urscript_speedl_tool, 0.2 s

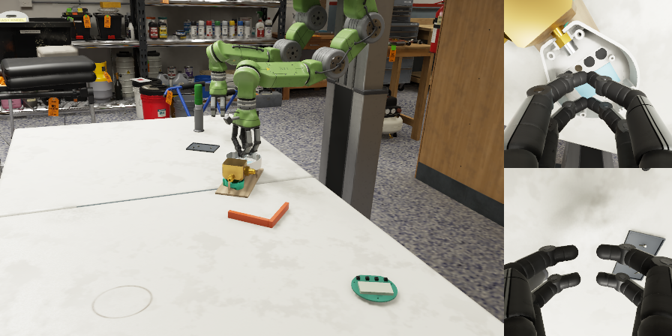R -120 493 1817, 1 100 0, 1 0 -100, 18, tips 18 -17 130, 18 17 130, -18 17 131, -18 -17 131. L -7 509 1440, 0 100 0, -67 0 74, 0, tips 18 4 146, 18 -7 147, -18 -6 147, -18 5 147. Base. Camera 1355, 1 37 93, 100 -3 0

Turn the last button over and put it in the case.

speedl(in_tool([0.018, 0.013, 0.013, 0.00, 0.00, 0.00]), a=5) # right
rq_move(219) # right
set_thumb([0.000, 0.000, 0.000]) # right
set_index([0.000, 0.000, 0.000]) # right
set_middle([0.000, 0.000, 0.000]) # right
set_ring([0.000, 0.000, 0.000]) # right
speedl(in_tool([0.007, -0.003, -0.027, 0.00, 0.00, 0.00]), a=5) # left
rq_move(254) # left
set_thumb([0.000, 0.000, 0.000]) # left
set_index([0.000, 0.000, 0.000]) # left
set_middle([0.000, 0.000, 0.000]) # left
set_ring([0.000, 0.000, 0.000]) # left
set_base([0.000, 0.000, 0.00])
